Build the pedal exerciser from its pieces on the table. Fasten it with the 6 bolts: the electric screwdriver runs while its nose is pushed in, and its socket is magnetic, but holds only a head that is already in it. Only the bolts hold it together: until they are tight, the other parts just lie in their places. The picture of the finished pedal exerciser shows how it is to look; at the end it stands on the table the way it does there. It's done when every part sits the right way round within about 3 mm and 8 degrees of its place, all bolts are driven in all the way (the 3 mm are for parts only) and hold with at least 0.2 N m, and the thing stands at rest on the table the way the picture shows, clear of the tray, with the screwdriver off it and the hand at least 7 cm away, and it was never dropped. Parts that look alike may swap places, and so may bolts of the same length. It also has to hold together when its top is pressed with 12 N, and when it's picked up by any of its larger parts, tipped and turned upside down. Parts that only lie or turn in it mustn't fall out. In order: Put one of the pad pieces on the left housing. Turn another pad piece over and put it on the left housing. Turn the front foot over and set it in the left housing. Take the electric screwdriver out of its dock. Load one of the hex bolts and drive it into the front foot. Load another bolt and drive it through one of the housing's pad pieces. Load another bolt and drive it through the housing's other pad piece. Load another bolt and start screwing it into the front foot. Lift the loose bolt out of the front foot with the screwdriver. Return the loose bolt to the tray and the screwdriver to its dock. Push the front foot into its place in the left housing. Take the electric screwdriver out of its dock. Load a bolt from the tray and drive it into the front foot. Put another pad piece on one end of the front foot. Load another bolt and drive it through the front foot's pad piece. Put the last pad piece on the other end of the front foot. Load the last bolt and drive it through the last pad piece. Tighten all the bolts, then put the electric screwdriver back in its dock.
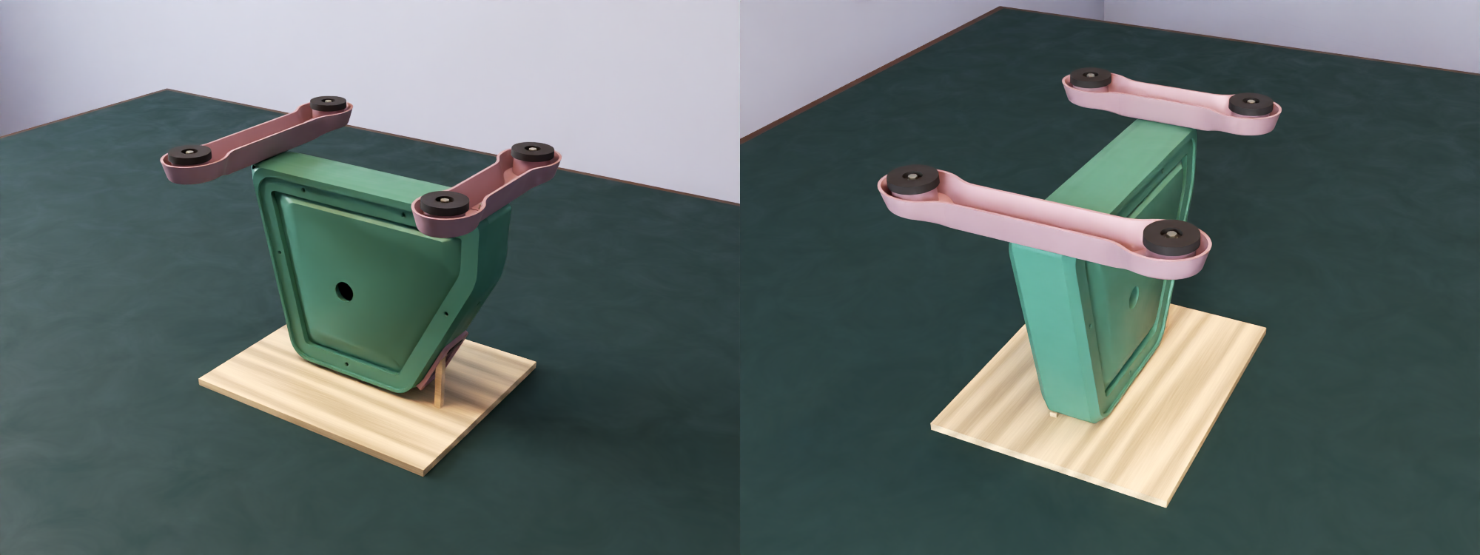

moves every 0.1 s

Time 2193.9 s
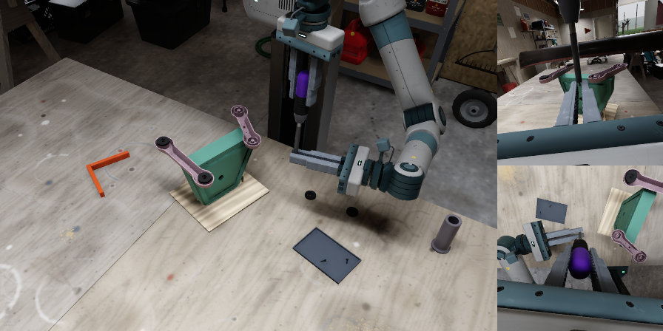C544 R531645455500600499424500566033e470586515 L528686455407503535535500593008e627699507

hold
hold
hold
hold
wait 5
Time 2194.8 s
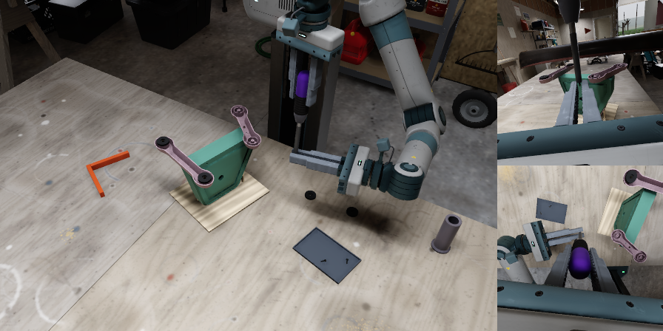C544 R531645455500600499424500566033e470586515 L528686455407503535535500593008e627699507

hold
hold
hold
hold
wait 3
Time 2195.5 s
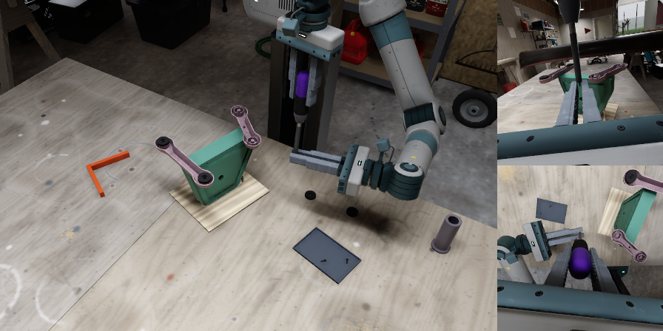C544 R531645455500600499424500566033e470586515 L528686455407503535535500593008e627699507

hold
hold
hold
hold
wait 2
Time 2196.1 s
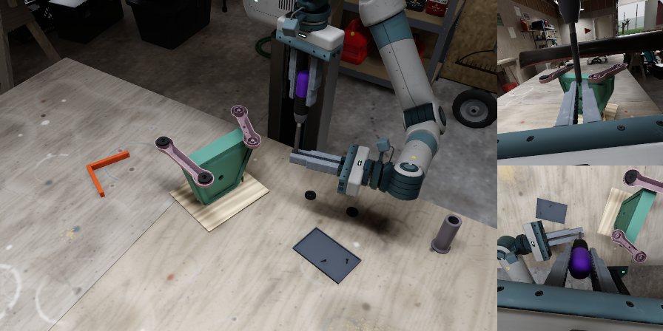C544 R531645455500600499424500566033e470586515 L528686455407503535535500593008e627699507

hold
hold
hold
hold
